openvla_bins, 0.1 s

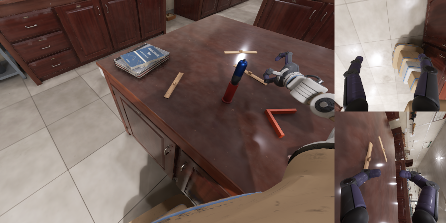R 462 -209 659, 6 -62 78, 28 -74 -61, 38, tips 0 -27 130, 0 27 130. L -508 120 281, 0 64 77, 79 -48 40, 126, tips 0 75 146, 0 -74 147. Base. Head -28 50. Camera 516, 0 -64 -77

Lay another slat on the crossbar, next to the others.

135 132 137 119 108 149 77 128 128 128 128 128 128 128 128 128 128 128 128 255 128 128 128 128 128 128 128 128 128 128 128
